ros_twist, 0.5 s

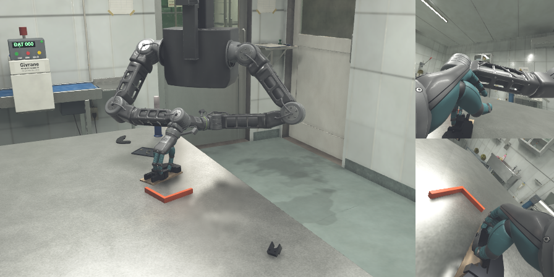R 454 16 45, 9 -7 -99, 96 -24 10, 43, tips 15 17 124, 24 77 125, 6 73 125, -10 43 56. L 273 -30 162, 47 -78 -41, -75 -10 -65, 9, tips 15 -30 124, 15 -64 125, 7 -43 74, -10 -41 66. Base. Camera 1949 776 700, -89 -34 -30, -35 94 -1

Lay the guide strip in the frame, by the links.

right_twist: {linear: {x: -0.001, y: 0.002, z: -0.008}, angular: {x: -0.01, y: 0.00, z: 0.00}}
right_gripper: {position: 0.028}
right_thumb: {thumb_x: 0.000, thumb_y: 0.000, thumb_z: 0.000}
right_index: {index_x: 0.000, index_y: 0.000, index_z: 0.000}
right_middle: {middle_x: 0.000, middle_y: 0.000, middle_z: 0.000}
right_ring: {ring_x: 0.000, ring_y: 0.000, ring_z: 0.000}
left_twist: {linear: {x: 0.000, y: 0.000, z: 0.000}, angular: {x: 0.00, y: 0.00, z: 0.00}}
left_gripper: {position: 0.009}
left_thumb: {thumb_x: 0.000, thumb_y: 0.000, thumb_z: 0.000}
left_index: {index_x: 0.000, index_y: 0.000, index_z: 0.000}
left_middle: {middle_x: 0.000, middle_y: 0.000, middle_z: 0.000}
left_ring: {ring_x: 0.000, ring_y: 0.000, ring_z: 0.000}
cmd_vel: {linear: {x: 0.000, y: 0.000}, angular: {z: 0.000}}
